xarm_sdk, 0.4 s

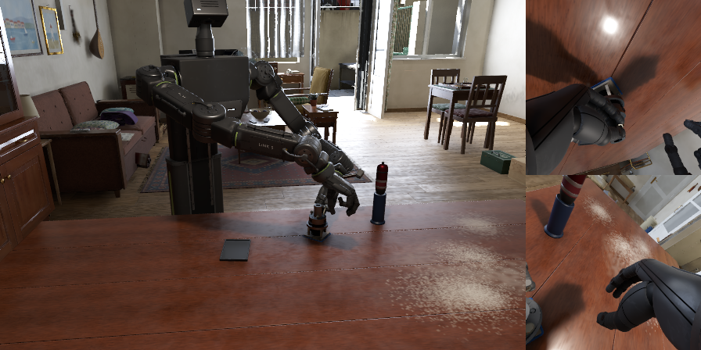R 650 96 120, 0 0 -100, 65 76 0, 30, tips 12 18 105, 20 60 106, 5 61 106, -8 34 55, -18 33 50. L 552 133 93, 55 -83 10, 7 17 98, 2, tips 13 -32 105, 20 -47 105, 5 -46 106, -8 -35 52, -18 -33 48. Base. Camera 1358 -646 582, -78 53 -33, 56 83 -1
right.set_servo_cartesian([649.9, 96.0, 120.5, 179.7, -0.1, 139.8])
right.set_gripper_position(316)
right.move_thumb(12.3, 17.8, 105.0)
right.move_index(19.6, 60.2, 105.9)
right.move_middle(4.9, 60.6, 105.6)
right.move_ring(-8.2, 33.6, 55.2)
right.move_little(-18.2, 32.9, 50.3)
left.set_servo_cartesian([551.9, 133.3, 92.9, 84.0, 8.5, 32.6])
left.set_gripper_position(19)
left.move_thumb(12.8, -32.1, 105.1)
left.move_index(20.5, -46.7, 105.3)
left.move_middle(5.2, -46.3, 105.7)
left.move_ring(-8.1, -34.8, 52.2)
left.move_little(-17.9, -33.0, 47.7)
base.move(0.0, 0.0, 0.0)

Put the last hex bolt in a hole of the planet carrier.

right.set_servo_cartesian([649.9, 96.0, 120.7, 179.7, 0.0, 139.8])
right.set_gripper_position(317)
right.move_thumb(12.4, 17.6, 105.0)
right.move_ring(-8.2, 33.5, 55.0)
right.move_little(-18.1, 32.9, 50.4)
left.set_servo_cartesian([552.2, 132.0, 94.4, 86.5, 6.6, 33.0])
left.set_gripper_position(0)
left.move_thumb(13.7, -37.3, 103.7)
left.move_index(19.3, -44.0, 104.7)
left.move_middle(5.2, -44.7, 105.1)
left.move_ring(-8.1, -34.8, 52.0)
base.move(0.1, 0.2, 0.0)
